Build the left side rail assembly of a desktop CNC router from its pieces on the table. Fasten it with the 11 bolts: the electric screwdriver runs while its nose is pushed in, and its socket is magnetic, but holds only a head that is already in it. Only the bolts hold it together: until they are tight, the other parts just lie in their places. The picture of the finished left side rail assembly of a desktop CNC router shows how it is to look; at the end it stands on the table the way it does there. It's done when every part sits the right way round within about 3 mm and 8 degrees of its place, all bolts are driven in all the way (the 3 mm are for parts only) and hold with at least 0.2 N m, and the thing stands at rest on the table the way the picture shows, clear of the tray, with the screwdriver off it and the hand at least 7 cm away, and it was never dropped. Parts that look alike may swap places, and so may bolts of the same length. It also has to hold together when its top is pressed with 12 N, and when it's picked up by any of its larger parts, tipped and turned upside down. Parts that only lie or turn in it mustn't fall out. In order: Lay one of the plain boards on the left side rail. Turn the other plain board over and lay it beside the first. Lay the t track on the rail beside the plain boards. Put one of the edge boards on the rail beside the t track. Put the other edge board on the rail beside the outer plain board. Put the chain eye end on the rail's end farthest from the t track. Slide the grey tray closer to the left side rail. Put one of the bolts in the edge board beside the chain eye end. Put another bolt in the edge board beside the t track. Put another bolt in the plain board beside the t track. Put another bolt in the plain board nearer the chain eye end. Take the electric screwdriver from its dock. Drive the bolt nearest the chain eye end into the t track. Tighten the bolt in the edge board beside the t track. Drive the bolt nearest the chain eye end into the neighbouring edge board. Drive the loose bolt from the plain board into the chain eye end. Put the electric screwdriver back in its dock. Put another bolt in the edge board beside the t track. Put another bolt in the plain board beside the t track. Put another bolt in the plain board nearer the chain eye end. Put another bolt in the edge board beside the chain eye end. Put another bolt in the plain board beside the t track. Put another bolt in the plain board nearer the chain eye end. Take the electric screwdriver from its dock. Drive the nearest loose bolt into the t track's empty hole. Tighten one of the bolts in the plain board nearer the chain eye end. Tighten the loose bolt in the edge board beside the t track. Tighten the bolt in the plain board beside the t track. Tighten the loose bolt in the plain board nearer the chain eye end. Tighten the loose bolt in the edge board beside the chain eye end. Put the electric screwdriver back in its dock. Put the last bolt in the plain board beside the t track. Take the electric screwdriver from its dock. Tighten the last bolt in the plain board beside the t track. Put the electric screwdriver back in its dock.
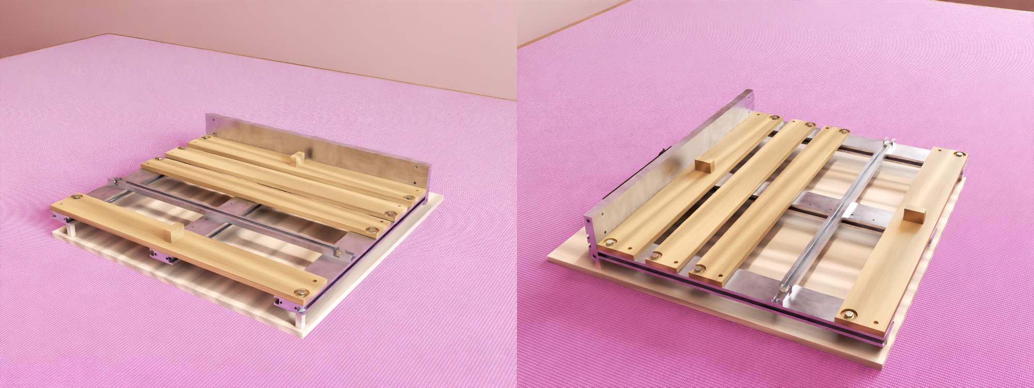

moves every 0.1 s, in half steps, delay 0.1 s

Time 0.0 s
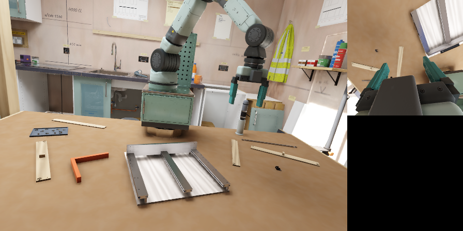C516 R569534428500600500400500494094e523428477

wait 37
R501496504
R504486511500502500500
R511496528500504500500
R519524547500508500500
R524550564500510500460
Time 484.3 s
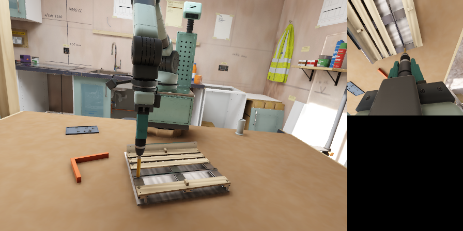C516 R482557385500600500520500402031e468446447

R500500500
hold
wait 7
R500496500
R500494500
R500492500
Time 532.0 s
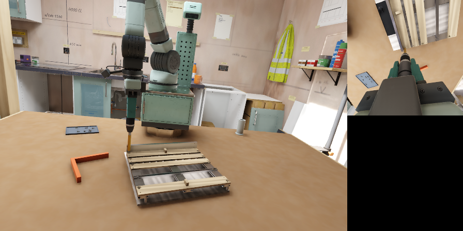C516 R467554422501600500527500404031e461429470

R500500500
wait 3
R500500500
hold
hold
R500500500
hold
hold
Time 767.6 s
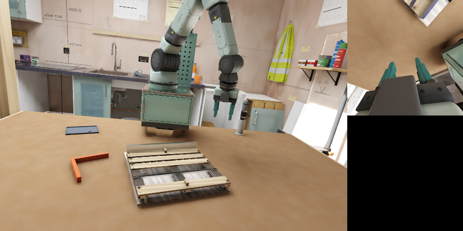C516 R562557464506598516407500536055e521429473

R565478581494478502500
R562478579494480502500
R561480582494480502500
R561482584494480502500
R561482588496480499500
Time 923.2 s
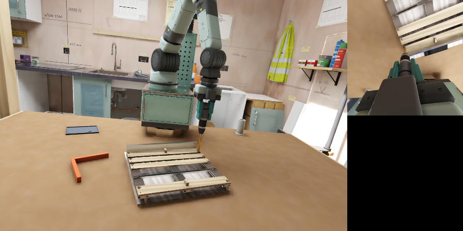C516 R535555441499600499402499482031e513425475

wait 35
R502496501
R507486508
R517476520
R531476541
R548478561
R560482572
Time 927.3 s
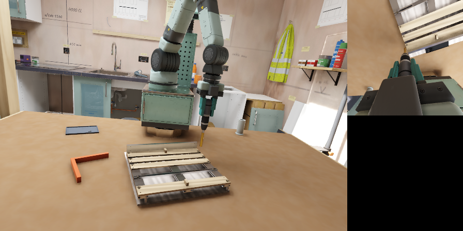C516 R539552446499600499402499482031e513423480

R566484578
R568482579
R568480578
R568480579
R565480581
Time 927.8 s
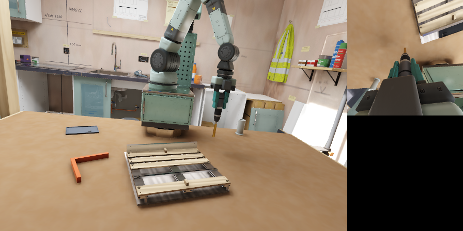C516 R556547467499600499402499482031e519421492

R565482581
R565484581
R565486581
R566486580e524508518
R566484580e525510505
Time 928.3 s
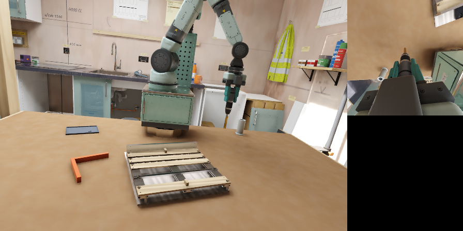C516 R574543489499600499402499482031e524421501

R566482580e526512503
R565482581501502498500e529514499
R565482581e534518500
R562482579e538520501
R563482583e543524504
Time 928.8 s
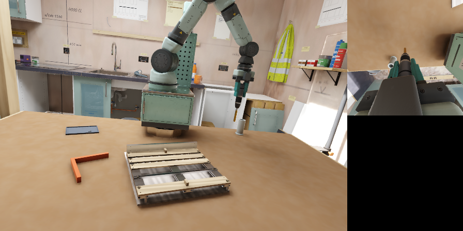C516 R591539510500600499402500483031e532424502

R563484583e549528508
R563492581
R553516571
R539542551
R519564528
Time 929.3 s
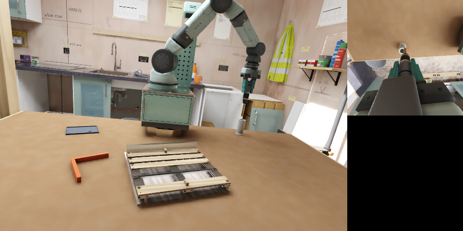C516 R608537531500600499402500483031e545433506

R505576509
R499572498
R499560498
R502542499
R500532500
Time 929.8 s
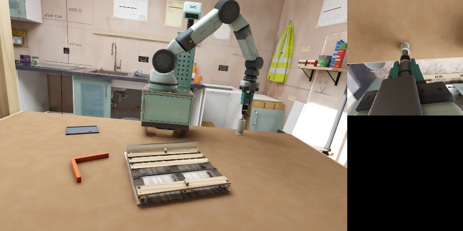C516 R610555535500600499402500483031e555442509

hold
R500504500
hold
R500498500
hold
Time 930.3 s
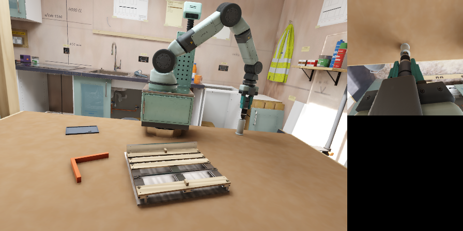C516 R610560535500600499402500483031e557444510

hold
hold
R501498502
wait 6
R500500500
R500502500
R500502500
hold
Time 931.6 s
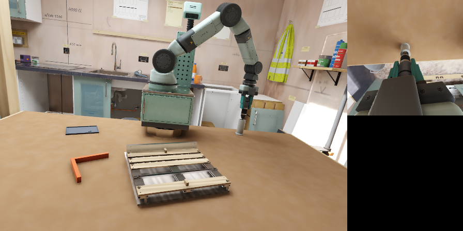C516 R610560535500600499402500483031e558444510

R500500500
R500502500
R500502500
hold
R500500500
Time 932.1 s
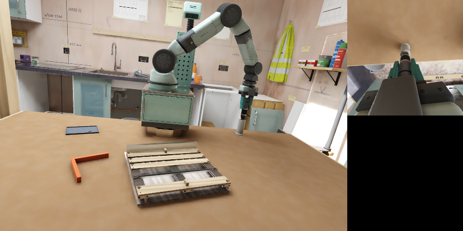C516 R610561535500600499402500483031e558444510

R500502500
R500502500
hold
R500500500
R500502500
R500502500
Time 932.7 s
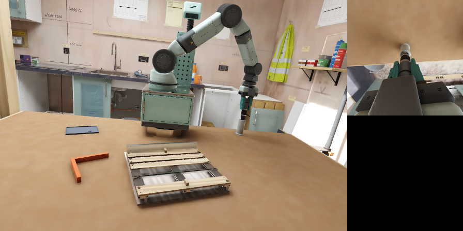C516 R610561535500600499402500483031e558445510

hold
R500500500
R500502500
R500502500
hold
R500500500
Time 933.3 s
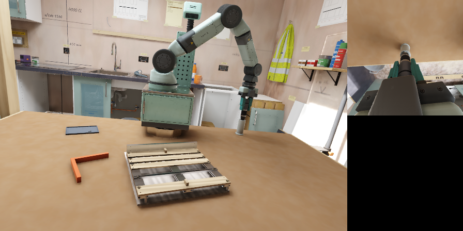C516 R610562535500600499402500483031e559445510

R500502500
hold
hold
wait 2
Re492490549
hold
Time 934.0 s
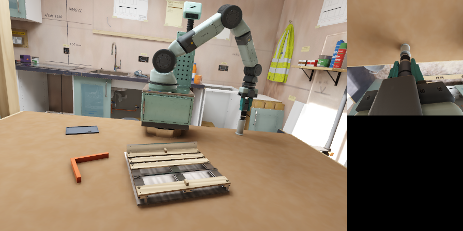C516 R610563535500600499402500483031e559446510

R502498501
R501502498
hold
R500500500
R500502500
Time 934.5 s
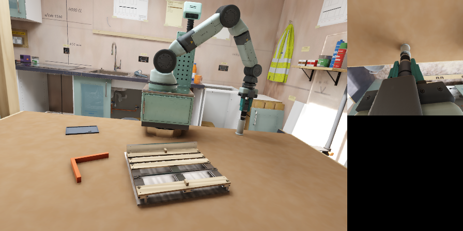C516 R611563535500600499402500483031e558445516

hold
hold
R500500500
R500502500
hold
hold
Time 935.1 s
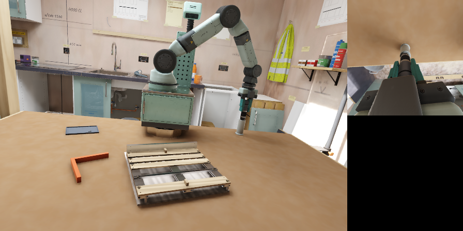C516 R610564535500600499402500482031e559445517

hold
Re498498515
R502498499500500500523
R502500499
hold
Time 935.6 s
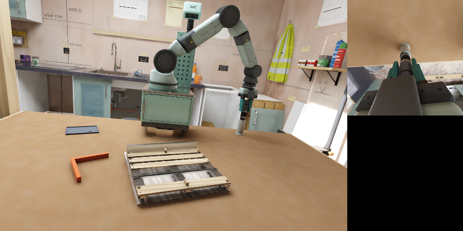C516 R611564535500600500402500483042e558445518

hold
hold
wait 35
R500492500
R500474500
R500452500
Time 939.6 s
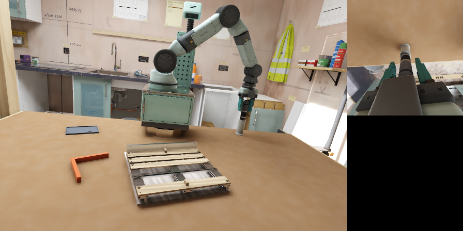C516 R611563535500600499402500483054e558445518

R502430499
R502428499e470468484
R502460499e485486477
Re501500475
R496494495500500500465e501500477
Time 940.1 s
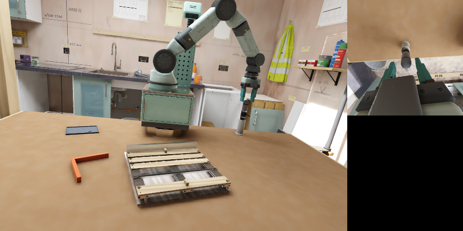C516 R611549535500600499402500482054e552438515

R489468478
R479450458e462468466
R464468431500498500500
R454498412
R449512403
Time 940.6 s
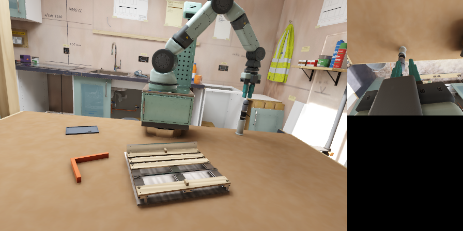C516 R605542523501600499402501482019e545433506

R451514402500498500500
R453514401
R453514401499498502500
R452514400
R454516403500498500500
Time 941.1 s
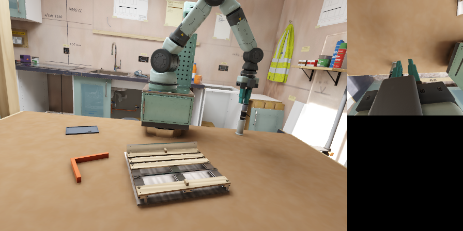C516 R592546497500600499402500480019e536428495

R455518403500498500500
R456518405
R454518403500498500500
R450518406
R446518406498498501500e470508449
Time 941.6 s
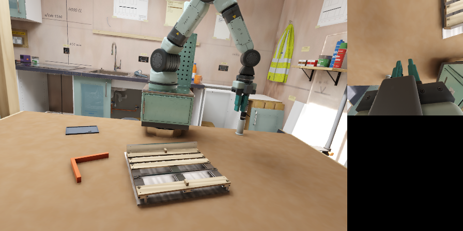C516 R579551471500600500402500478019e530429483

R442516407498498501500
R434516409500498500500
R428516415500498500500
R421518420
R418518429498498501500
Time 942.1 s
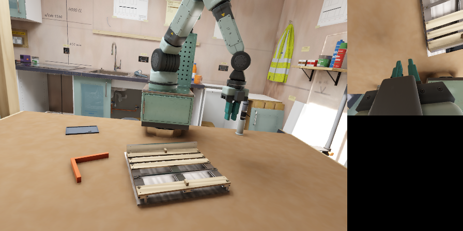C516 R562556447500600500403500477019e520431470

R414518439
R406518441500498500500
R402518446500498500500
R401516457500498500500
R399516464500498500500
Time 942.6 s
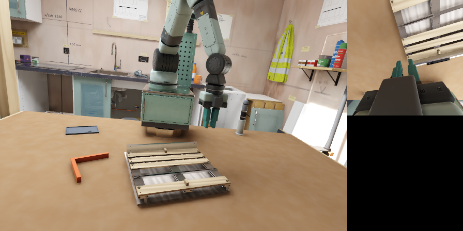C516 R537561431500600500403500475019e507432460

R395516472
R396518473499498502500
R396518473
R392520475500498500500
R395518478500498500500
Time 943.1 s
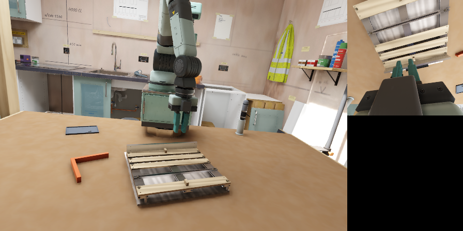C516 R509565423500600500404500473019e491434456

R391518479500498500500
R391520479500498500500e422520492
R393520487500498500500
R394520497
R396520509499498502500
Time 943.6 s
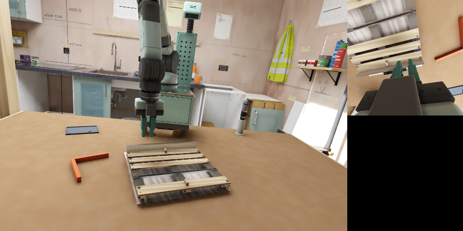C516 R480571418501600500404501471019e471438453

R398520523499496502500
R403520538
R405520550500498500500
R408520562500498500500
R411522571500498500500
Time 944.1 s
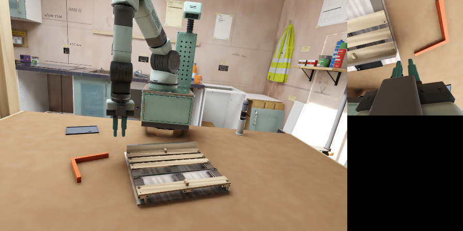C516 R453576427500600500405500469019e454441457

R423524576
R429524582501498502500
R434522583
R436520585500498500500
R437518586
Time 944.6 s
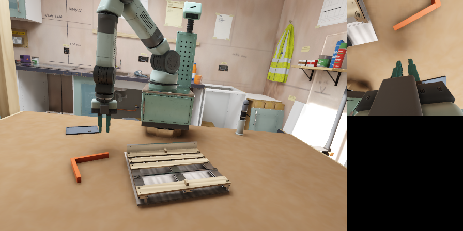C516 R433582449500600500406500467019e440444466

R433518588500498500500
R430520586
R433522581501498502500
R436522578501498502500
R444522570502498499500
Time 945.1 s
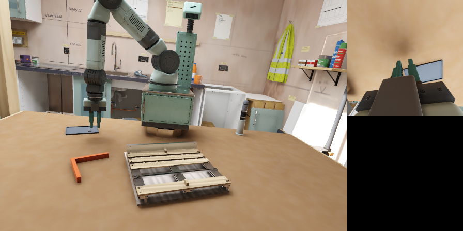C516 R415588472500600500406500465019e425448480

R455520558500498500500
R464518545
R475518529
R486518517
R494510506
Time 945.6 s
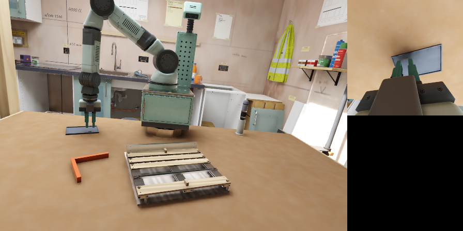C516 R405593484500600500407500464019e415454494

R496504501
hold
hold
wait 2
R500506500502500499500
R499514498
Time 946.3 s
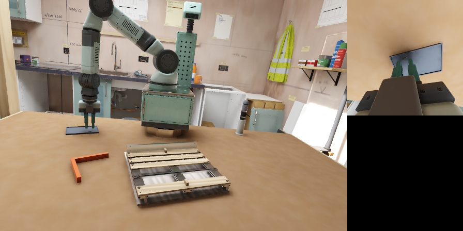C516 R404594485500600500407500464019e415455493

R499518498
R499516498
hold
hold
hold
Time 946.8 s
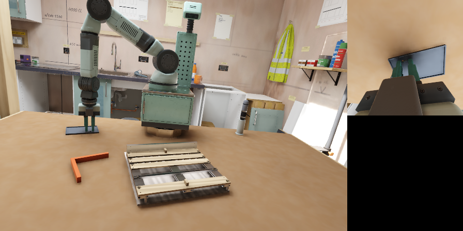C516 R404598485500600501407501464019e413458490

R500500500
hold
hold
R500502500
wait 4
R500502500
hold
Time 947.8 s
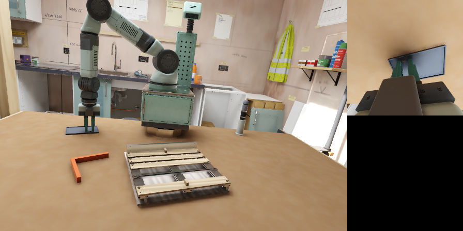C516 R404598485500600501407500464019e413459490

hold
hold
hold
R500502500
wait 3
R500502500
hold
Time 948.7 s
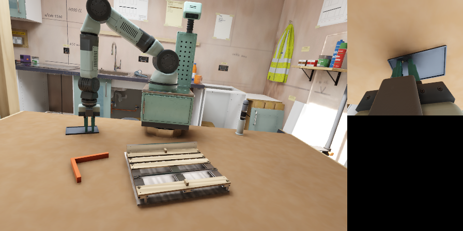C516 R404599484500600501407500464019e413459489

hold
hold
hold
hold
hold
hold
hold
hold
R500502500
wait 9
R500502500
hold
hold
hold
hold
hold
hold
hold
hold
R500502500500500500495
hold
hold
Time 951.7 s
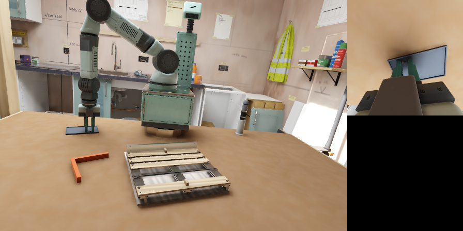C516 R404599484500600500407500464019e413459488

hold
R500502500500500500496
hold
R500502500500500500496
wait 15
R496494499
R489482499
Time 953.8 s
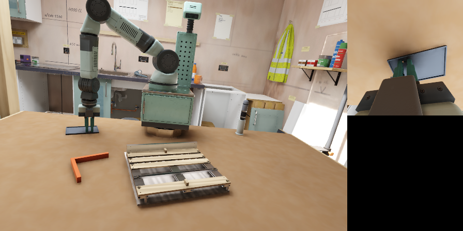C516 R404599484500600500407500464013e413459488

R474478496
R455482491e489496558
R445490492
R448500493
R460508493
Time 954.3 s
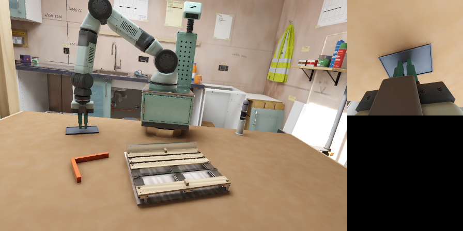C516 R396595483500600501407500464013e411458501

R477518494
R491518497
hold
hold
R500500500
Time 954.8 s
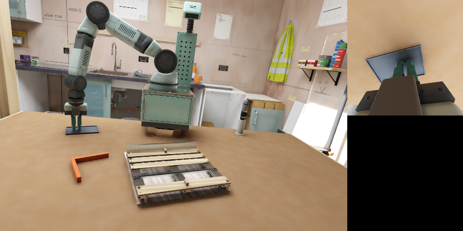C516 R390598482500600500407500464014e408463503

hold
hold
hold
hold
hold
R500502500
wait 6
R500502500
hold
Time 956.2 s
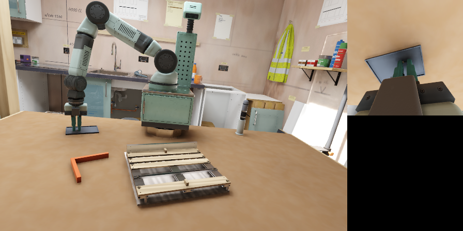C516 R390598482500600500407500464013e408463503

hold
hold
hold
hold
hold
R500502500
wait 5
Re506496477
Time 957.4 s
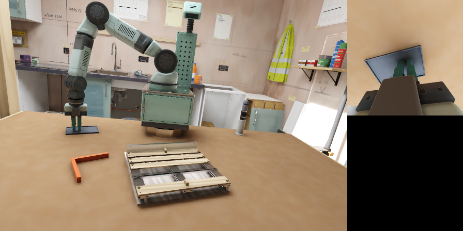C516 R390599482500600500407500464013e408463503

hold
hold
hold
R500502500
hold
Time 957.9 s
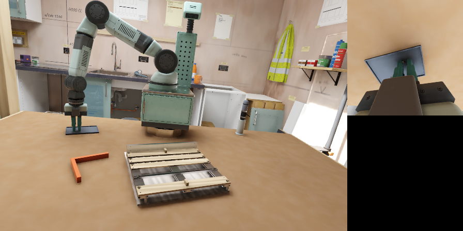C516 R390599482500600500407500464013e408463500

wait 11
R500502500
hold
hold
R500500500
hold
hold
hold
hold
hold
hold
hold
R500502500500500500514
R500502500500500500506
hold
